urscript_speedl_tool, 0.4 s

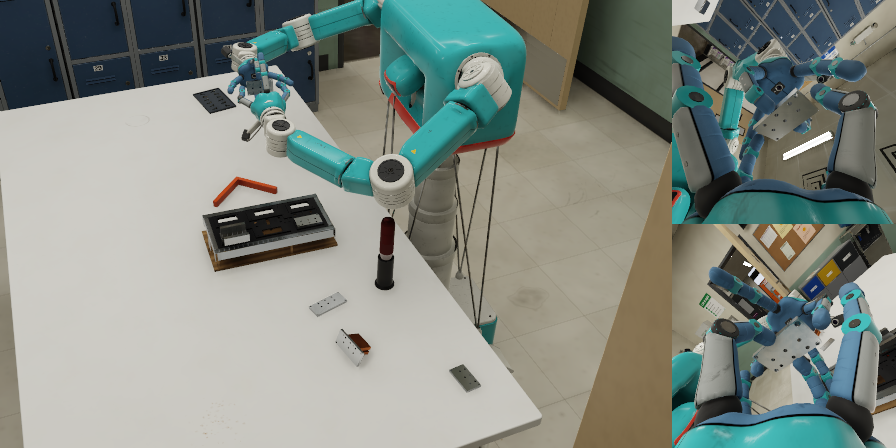R -183 874 1692, 29 -9 -95, 3 100 -8, 31, tips 0 -21 110, 75 0 122, 0 23 110, -75 0 122. L -182 876 1691, -28 -10 95, -96 0 -28, 76, tips 0 45 123, 96 0 109, 0 -45 123, -96 0 109. Base. Camera 1233, 0 61 79, 100 -1 0

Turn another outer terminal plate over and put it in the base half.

speedl(in_tool([0.000, 0.000, 0.000, 0.00, 0.00, 0.00]), a=5) # right
rq_move(223) # right
set_thumb([0.000, 0.000, 0.000]) # right
set_index([0.000, 0.000, 0.000]) # right
set_middle([0.000, 0.000, 0.000]) # right
set_ring([0.000, 0.000, 0.000]) # right
speedl(in_tool([0.000, 0.000, 0.000, 0.00, 0.00, 0.00]), a=5) # left
rq_move(106) # left
set_thumb([0.000, -0.009, 0.000]) # left
set_index([0.000, 0.000, 0.000]) # left
set_middle([0.000, 0.010, 0.000]) # left
set_ring([0.000, 0.000, 0.000]) # left
set_base([0.000, 0.000, 0.000])
